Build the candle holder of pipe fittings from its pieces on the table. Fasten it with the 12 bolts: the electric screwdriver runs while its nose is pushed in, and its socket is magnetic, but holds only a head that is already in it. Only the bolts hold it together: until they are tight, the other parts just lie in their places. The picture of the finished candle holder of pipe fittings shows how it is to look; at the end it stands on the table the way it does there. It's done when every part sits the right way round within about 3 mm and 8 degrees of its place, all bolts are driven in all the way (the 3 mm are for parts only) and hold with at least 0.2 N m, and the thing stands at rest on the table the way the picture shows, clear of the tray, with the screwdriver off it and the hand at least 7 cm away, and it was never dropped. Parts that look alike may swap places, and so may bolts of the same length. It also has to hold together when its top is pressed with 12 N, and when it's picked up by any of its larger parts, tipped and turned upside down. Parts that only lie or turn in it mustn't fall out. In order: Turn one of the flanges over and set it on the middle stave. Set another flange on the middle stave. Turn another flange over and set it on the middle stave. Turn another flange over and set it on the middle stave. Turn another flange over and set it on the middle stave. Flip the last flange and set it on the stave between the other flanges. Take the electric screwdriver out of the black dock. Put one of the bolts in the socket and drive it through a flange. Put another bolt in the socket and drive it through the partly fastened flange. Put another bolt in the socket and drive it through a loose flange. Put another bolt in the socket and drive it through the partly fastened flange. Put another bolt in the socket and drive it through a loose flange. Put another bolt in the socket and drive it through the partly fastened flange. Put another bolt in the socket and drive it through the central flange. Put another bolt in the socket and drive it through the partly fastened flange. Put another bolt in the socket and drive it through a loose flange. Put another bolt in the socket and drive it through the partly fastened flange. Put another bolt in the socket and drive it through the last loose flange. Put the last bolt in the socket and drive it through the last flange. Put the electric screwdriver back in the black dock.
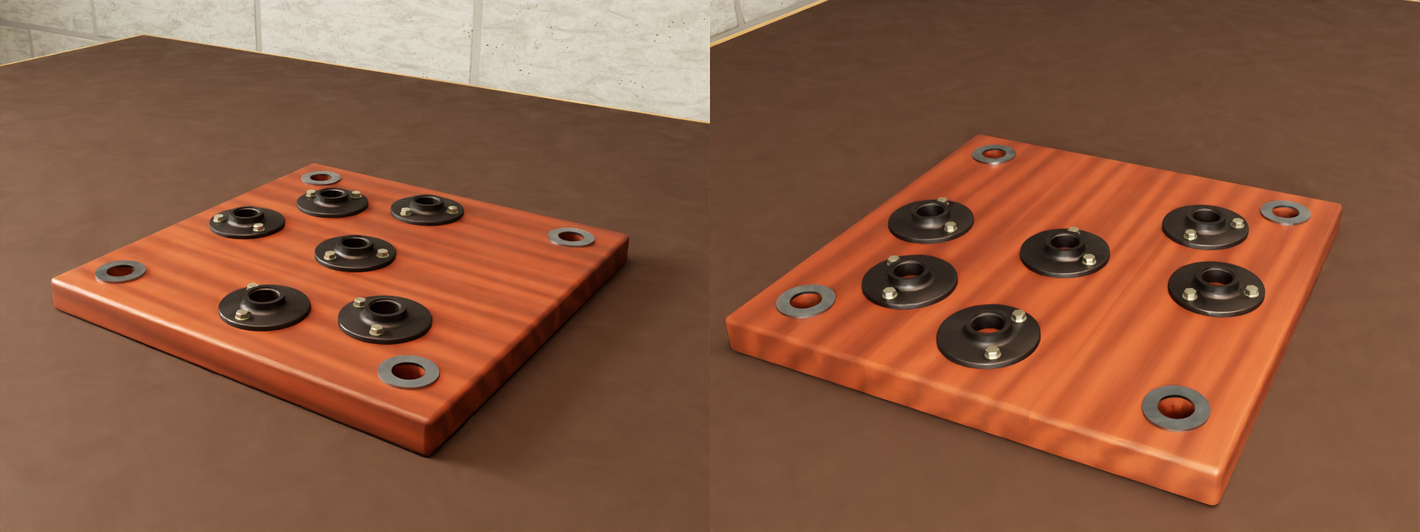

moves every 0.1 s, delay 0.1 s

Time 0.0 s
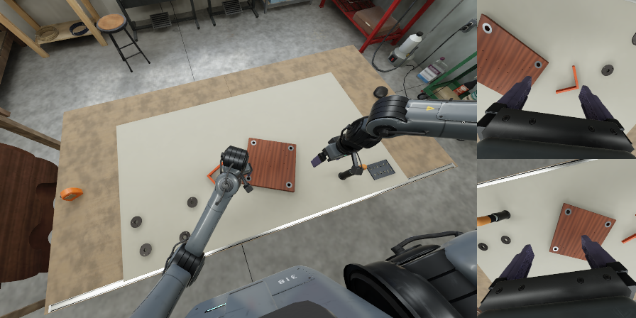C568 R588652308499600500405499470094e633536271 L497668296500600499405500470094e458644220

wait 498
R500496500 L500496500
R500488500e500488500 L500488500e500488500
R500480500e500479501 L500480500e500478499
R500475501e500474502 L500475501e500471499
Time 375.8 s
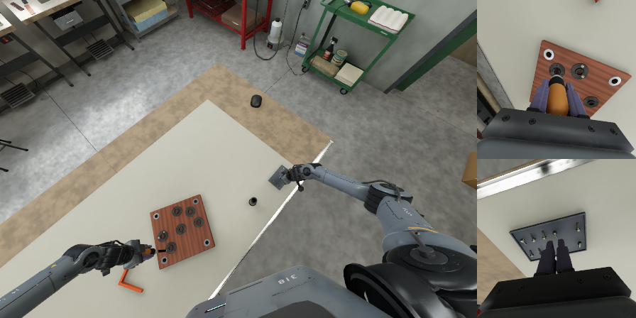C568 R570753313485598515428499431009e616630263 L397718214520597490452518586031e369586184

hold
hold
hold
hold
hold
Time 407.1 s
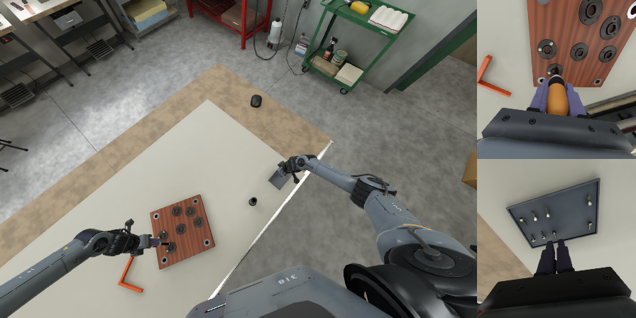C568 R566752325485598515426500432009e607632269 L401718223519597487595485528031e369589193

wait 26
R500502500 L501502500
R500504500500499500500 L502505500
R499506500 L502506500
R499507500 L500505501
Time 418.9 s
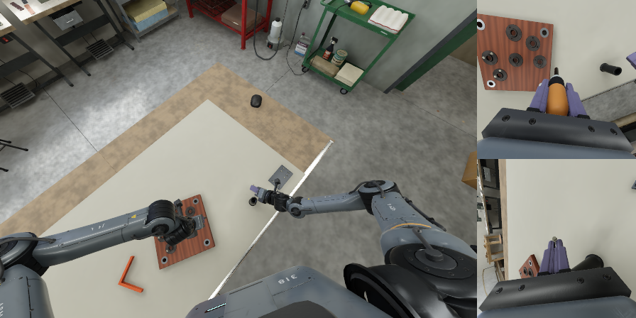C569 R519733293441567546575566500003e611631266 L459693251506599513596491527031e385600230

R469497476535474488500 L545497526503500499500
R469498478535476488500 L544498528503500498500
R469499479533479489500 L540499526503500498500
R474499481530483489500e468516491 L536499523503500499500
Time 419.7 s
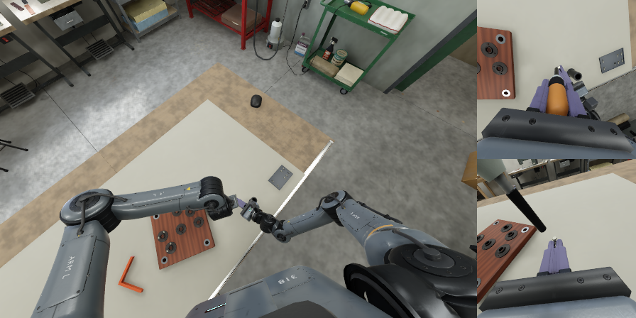C568 R496731277427541556562503579003e588645259 L492692270509598519595486526031e413607254

L500499500501500500500
hold
hold
hold
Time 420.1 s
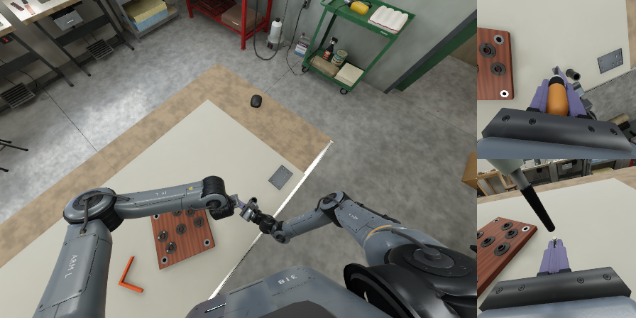C569 R496731276427540555561500580003e588646259 L493692271509598520595486526031e414607254

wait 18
L500501500
L500505500
L500508499
L500508500
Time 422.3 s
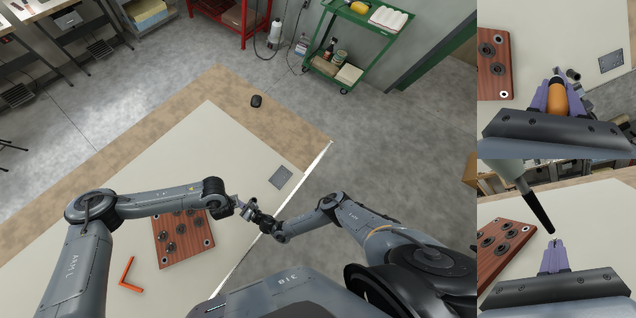C568 R496731276427540555561500580003e588646259 L493693271509598520596486526031e414608254

L500507501
L500505501
R500499500 L501503500
L501502500
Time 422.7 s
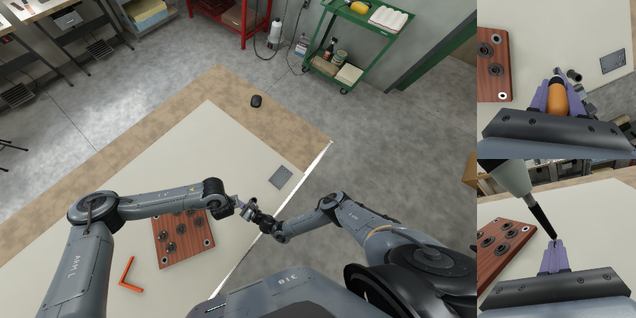C569 R496731276427540555561500580003e588646259 L493696271509598520595486526031e414610253

L500502500500499500500
L500502500499497499500
L500501501499494499500
L501501502498491499500
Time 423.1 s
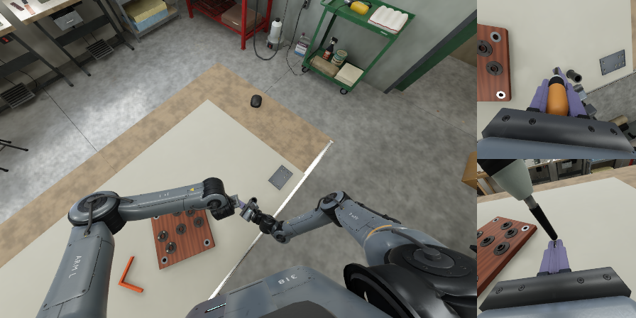C569 R496731276427541555561500579003e588646259 L493697271509598520594485529031e414610252

L502501504496488499500
L503500505494484499500
L503500506493481500500e515493512
L504500507492479501500e519484519
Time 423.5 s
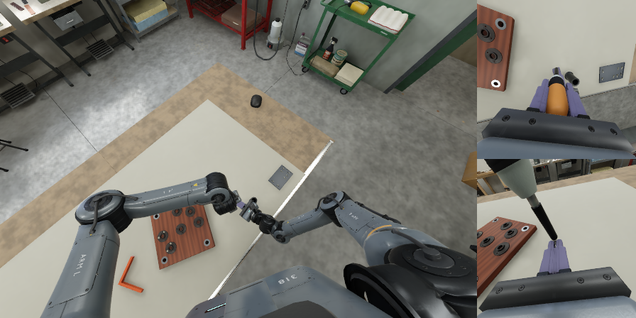C569 R496731276427541556561500579003e588646259 L494697272506599514586487549031e417611253

L504500508491477502500e521480520
L504500508492474502500e522478519
L503500506494472502500e519477517
L502501503497471501500e512482511
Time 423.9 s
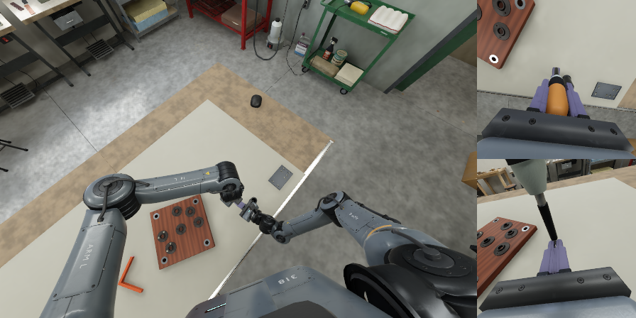C568 R496730276427540556561500579003e588646259 L495696276500600503562498578031e426603262

L501501501499470500500
L500499500500469500500e500501500
L500499499500469500500e500496502
L500499500500470500500
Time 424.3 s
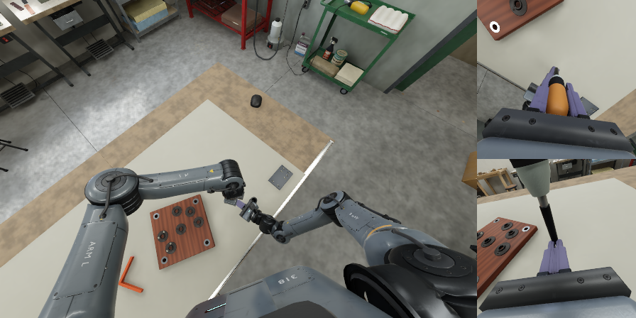C569 R496730276427540555561500580003e588646259 L495696276499600501520499598031e429599264

L500500500500470500500e500501499
L500501500500469499500e501496501
L499500500499470500500
L500500501499473500500
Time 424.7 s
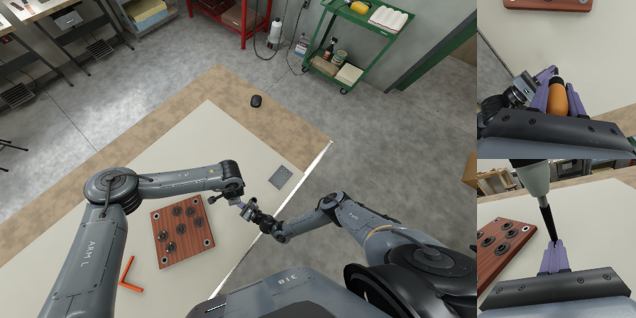C569 R496730276427540555561500580003e588646259 L495697276499600501474499596031e429598265

L500500500500479500500
L500500500500489500500
R500500501
hold
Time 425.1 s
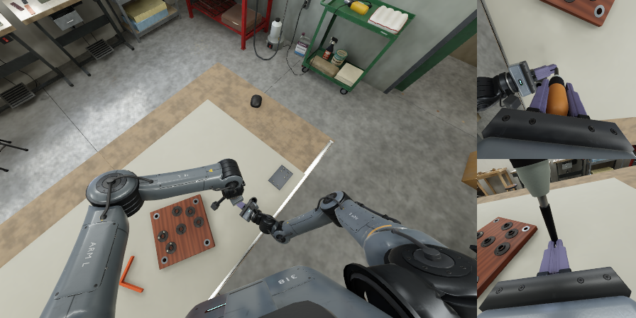C569 R496731276427540555561500580003e588646259 L495697276499600500450499587031e429601264

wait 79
R500500500500500500514
R500500500500500500507
hold
hold
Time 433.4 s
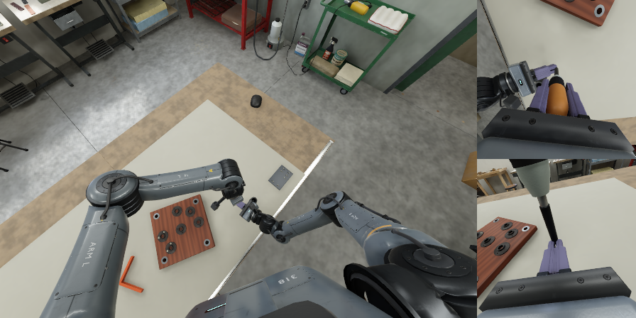C569 R496731276427540555561500580003e588646259 L495697276499600500451499587031e429601263

hold
L500499500
R501500499 L500498500e501495503
R503501498 L500496500
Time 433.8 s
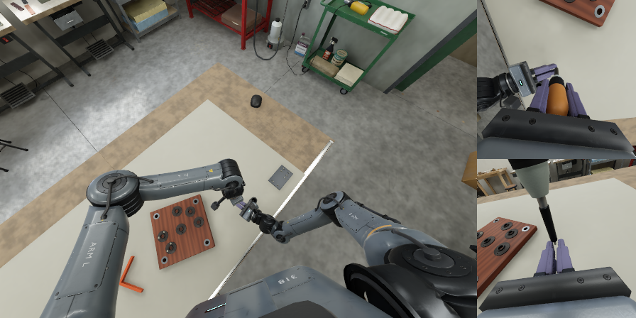C569 R496731276427540555561500580009e588646259 L495697276499600500451499587031e429601263

R507501498500500499500 L498495501e499488504
R512500497498500498500 L492495501e495485503
R519500500496500496500 L484497500499500499500
R528500505493501493500 L473500499498499499500
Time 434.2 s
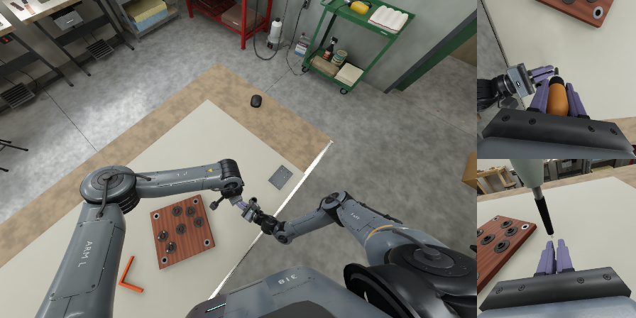C569 R499731275428542555561500580009e590645259 L493696276499600500451499587031e428596265

R535499512489501489500 L463504498497500499500
R540499519486501486500 L457506499497500498500e463495485
R544500524485501485500 L454508500497500498500
R544502524484501484500e530459528 L453509499497500498500e463501478
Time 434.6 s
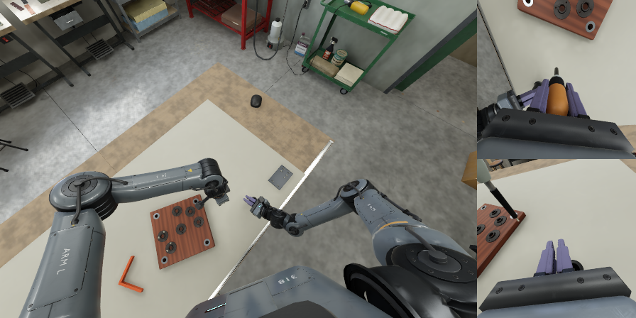C569 R514731280437561548562503578009e604634269 L478697275501600496450504587031e415595260

R545505524484501483500 L452511499497500499500
R544508524484501483500 L453510499497500499500
R545511523484502483500 L453509499497500498500
R546514522485502482500 L453509498497500498500
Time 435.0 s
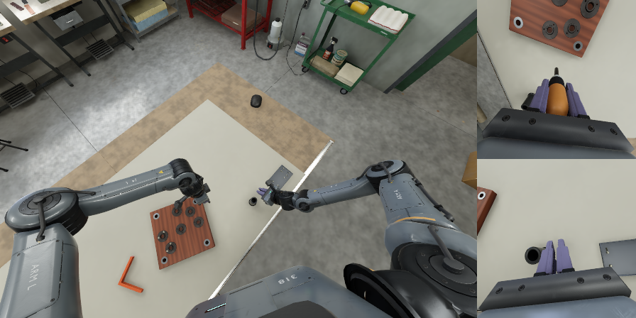C569 R533733290455584532564505576009e615618279 L457702275504600492451509586031e400594250

R546515522485502482500 L452508497497500499500
R547513522484502482500 L453508498497500499500e483494484
R546512522485503482500 L454509499497500498500
R544514523486503483500 L452509500497500498500
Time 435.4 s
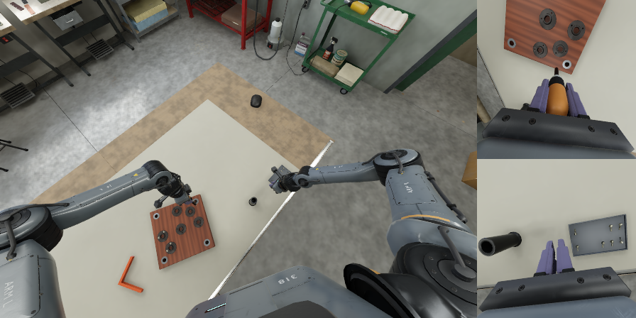C569 R554739300480597512568505573009e614611284 L437706274507599487451515586031e390592242

R541516520486502484500 L453510499497500499500
R537517517488502486500 L456510499498500499500
R530518514491502488500 L462511500498500499500e498500497
R522517509494501491500 L467512499498499499500
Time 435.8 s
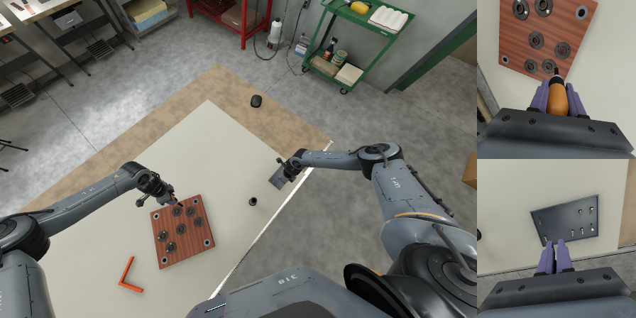C568 R570745308501600495571503570009e604614289 L418710274509598483452519585031e386593236

R515514506496501494500 L474512501499500499500
R510510504497500496500 L481513499499500500500
R505506502 L487510500499500500500
R501502502500500499500 L492507500
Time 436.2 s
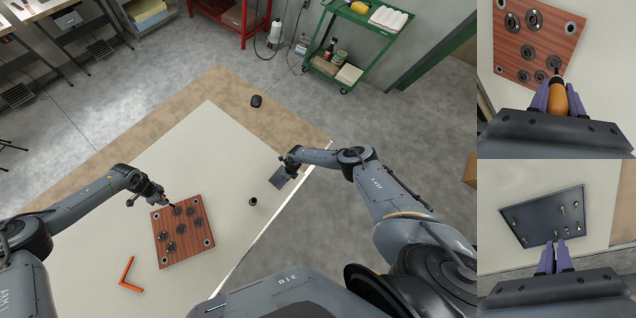C569 R579752312513598486572501569009e593620290 L404717273511597480451523584031e387595236

R500500500 L496504500
hold
L499499500
hold
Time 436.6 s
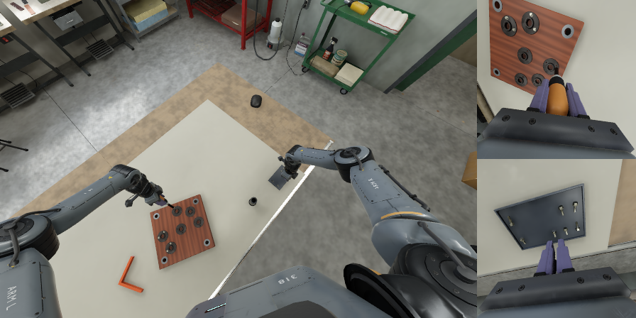C569 R580752312514598486572500569009e592620290 L402719273511597480452523584031e388597237

hold
hold
hold
hold
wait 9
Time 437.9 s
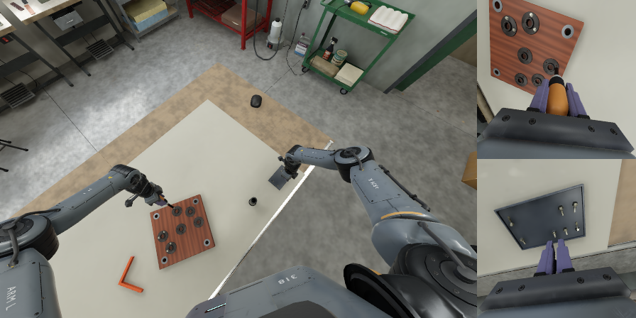C569 R580752312514598486572500569009e592620290 L402719273511597480452523584031e388597237

hold
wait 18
R500503500 L499501497
R501506499 L497503494499500499500
R500507499 L497504495
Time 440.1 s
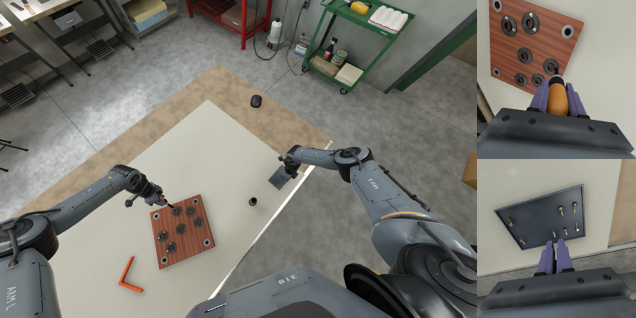C568 R580753312514598486572500569009e591621290 L402719273511597480452523585031e388597237

R500507500 L499504499500500500500
R500507500 L500503501
R500506500 L500502501
R499504500 L499501501
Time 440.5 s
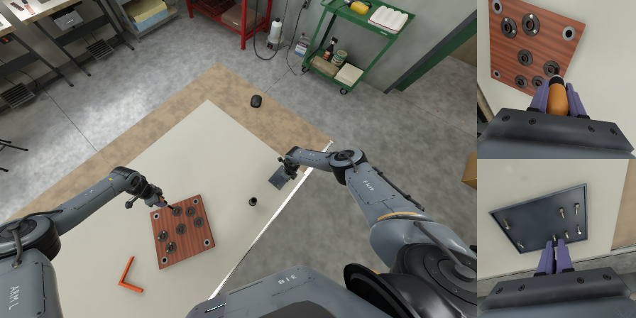C568 R580756312514598486572500569009e589623288 L401721271512597479452524584031e388598236

R499503500 L499501502
R500503500 L500500501501500501500
R501503500 L500499500502500501500
R500502500 L501498497504500503500
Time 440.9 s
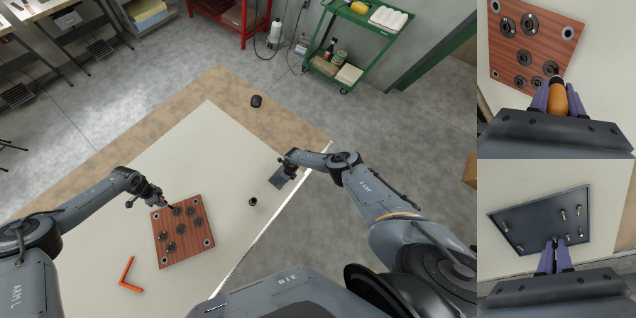C568 R580758312514598486572500569009e587625288 L401722272511597480452523584031e389598237

R499502499 L503498493507500504500
L505498491508500505500
L505498490509500505500
L506498490509500505500
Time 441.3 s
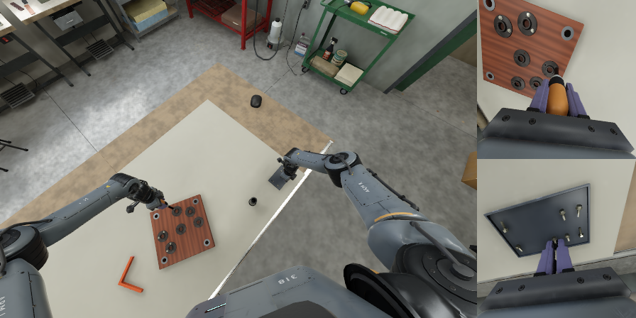C568 R580758312514598486572500569009e586625287 L402721269506599489451513586031e383596230

L506499490508500505500
L504500494505500503500
hold
L500499499
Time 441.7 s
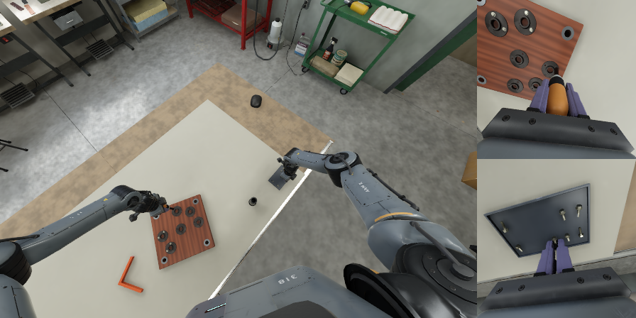C568 R580758312514598486572500569009e586625287 L405721265499600500450499587031e379595224

hold
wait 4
R499501500500500500491 L500500500
L500502499e501499503
L500503499
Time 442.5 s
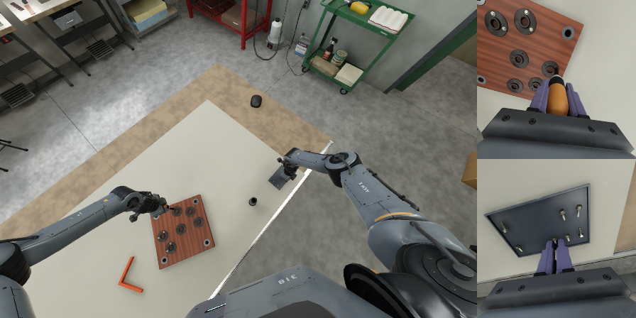C568 R580758312514598486572500569009e586625287 L405721265499600500450500587031e379595223

L500503500
L500503500
L500504499
L500504499
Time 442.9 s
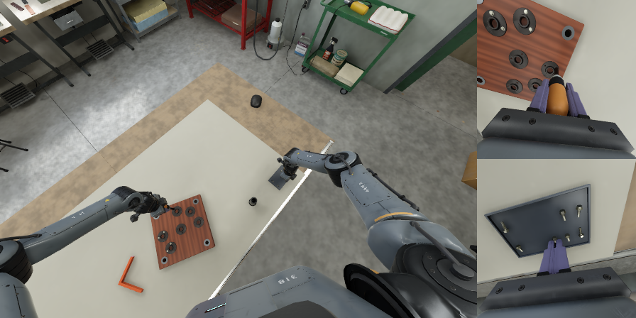C568 R580758312514598486572500569003e586625287 L405722265499600500450500587031e380596224

L500504499
hold
L501504499
L500504499
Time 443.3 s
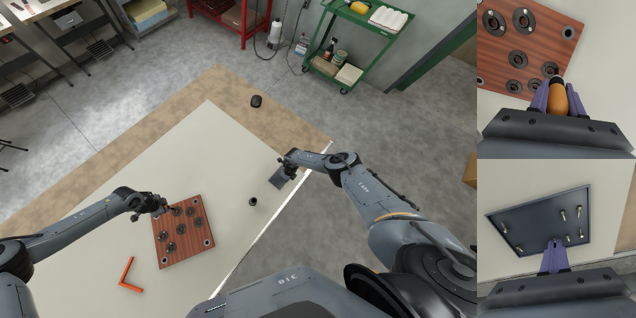C568 R580758312514598486572500569003e586625287 L405723265499600500450500587031e380596224

R500499500 L500504499
R501495500 L500505499
R501489500
R502485500
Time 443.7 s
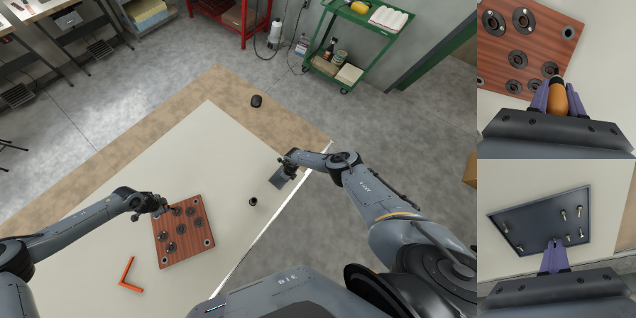C568 R579757312514598486572500569003e587624288 L405723265500600500450500587031e380596225

R501484500 L501505499
R500485500
R500488500 L500505499
R501492500
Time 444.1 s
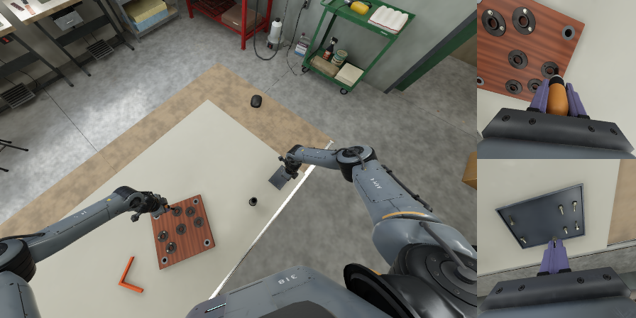C568 R580751312514598486572500569003e594619290 L405724265499600500450500587031e380596225

R500497499
hold
hold
hold
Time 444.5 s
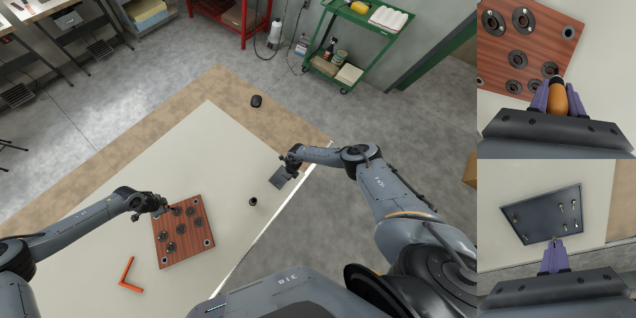C568 R580749312514598486572500569003e595617291 L405724265499600500450500587031e380597225

hold
hold
hold
hold
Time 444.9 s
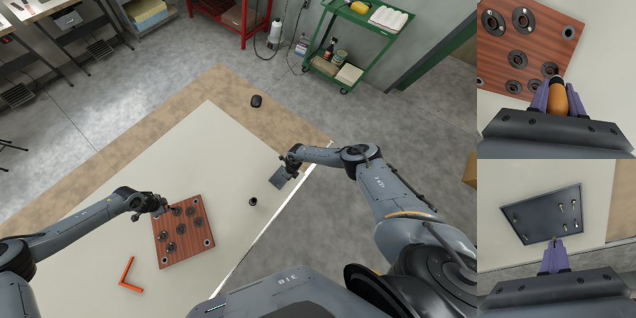C568 R580749312514598486572500569003e595617291 L405724265499600500450500587031e380597225

hold
hold
hold
hold
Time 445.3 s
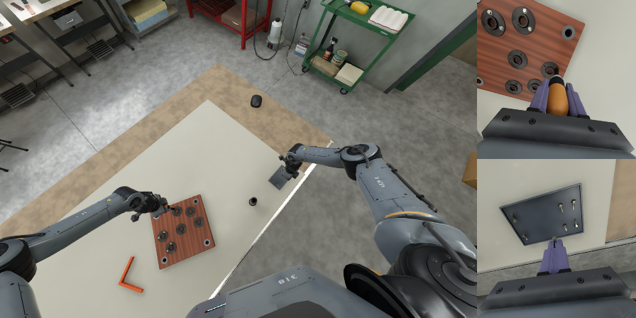C568 R580749312514598486572500569003e595617291 L405724265499600500450500587031e380597225

hold
hold
hold
hold
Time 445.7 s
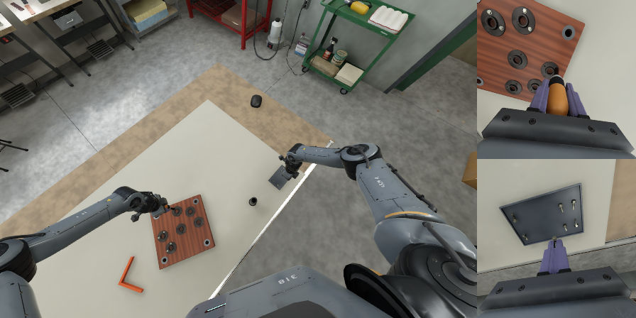C568 R580749312514598486572500569003e595617291 L405724265499600500450500587031e380597225

hold
hold
hold
hold
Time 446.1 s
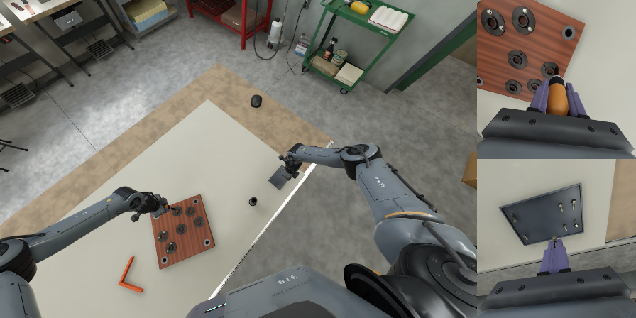C568 R580749312514598486572500569003e595617291 L405724265499600500450500587031e380597225

hold
hold
hold
hold
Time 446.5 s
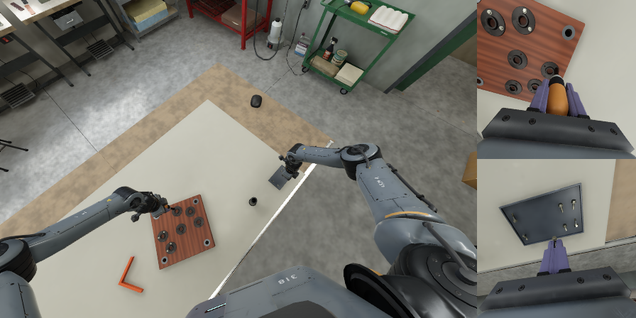C568 R580749312514598486572500569003e595617291 L405724265499600500450500587031e380597225

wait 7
R499499500 L500502499
R495498498501500502500 L500500499
R488497495503500505500e511493501 L501496499
R477495491507499508500 L505490500
R466492487510498512500 L511482500
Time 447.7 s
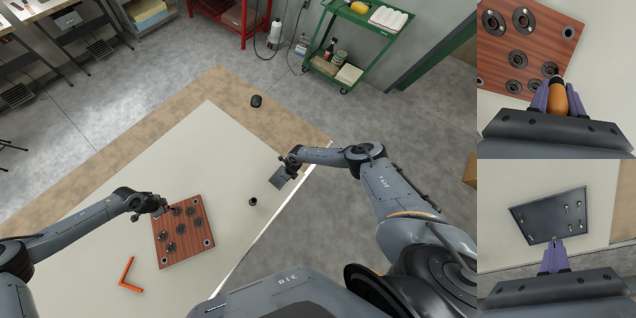C568 R576747310509599489572501569003e598616291 L405723265498600500450499587031e380596224

R458490482512498515500 L521476501501500498500
R454488481513498517500 L530475501502500499500
R451485480514498518500 L539475502502500499500e501492508
R450484479515498518500 L545474505503500498500
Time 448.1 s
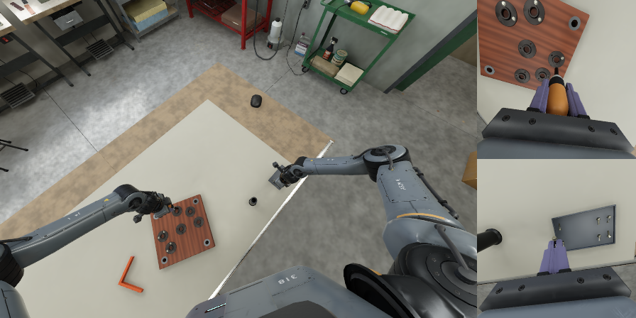C569 R560743304490599505570503572003e609612287 L414714265500600502450498587031e378593223

R451483480515497518500 L546474504503500498500
R452484480515497518500 L546475502503500499500
R453486481515498517500e496516488 L548476502503500499500e513498521
R453488481515498517500 L548477502502500498500
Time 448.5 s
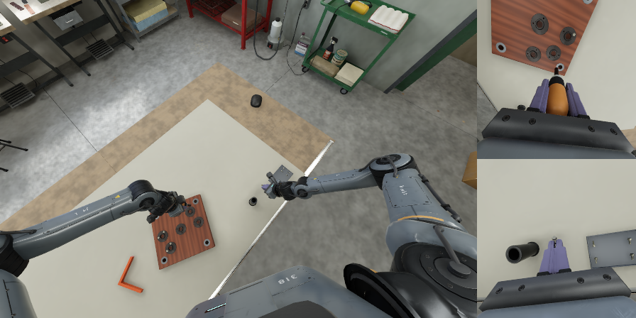C569 R536734293461588527565505575003e615615281 L437701267502600507450495586031e381590229

R452491482516498517500 L547479503502500498500
R451495481517498517500 L548483502503500498500e522502528
R451499479517498517500 L550488502503500498500
R453501479517499517500 L550492503503500499500
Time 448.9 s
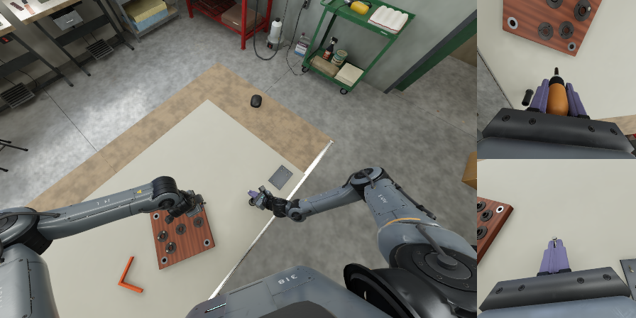C568 R517731286443570542563504578003e607628275 L455694268505599511450493586031e389591240

R458500480515499515500 L551496502503501498500
R465499482513499512500e463528472 L551498502504501498500
R475499488509500509500 L548499503504500498500
R486499494505500505500 L541499503e535508519
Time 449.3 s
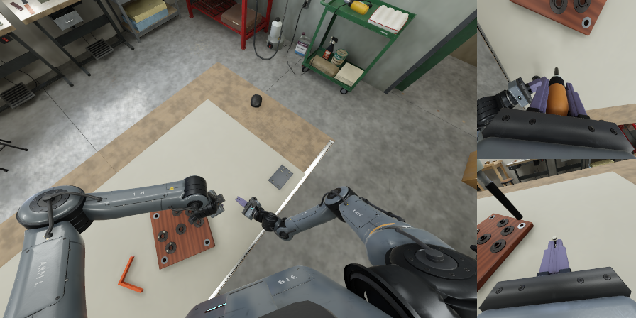C569 R499731278429545554561501579003e591643263 L478691269507599516450490586031e404596253

R494500497502499502500 L529500502501500499500
L516499502
R499500499500500500500 L506499501501500500500
hold
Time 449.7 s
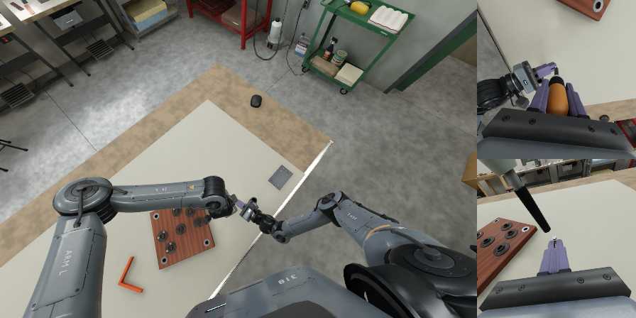C568 R496731276427539556560500580003e587646259 L491692270508598518450488586031e415599259

hold
hold
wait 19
L500503500
L500508499
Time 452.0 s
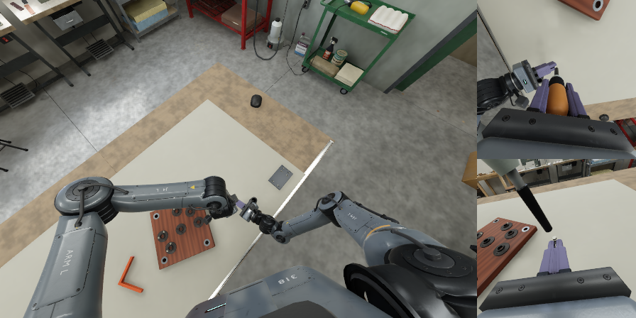C569 R495731276427539556561500579003e587646259 L492692270508598519450488586031e416599259

L501509499
L501507501
L501505502
L501504501
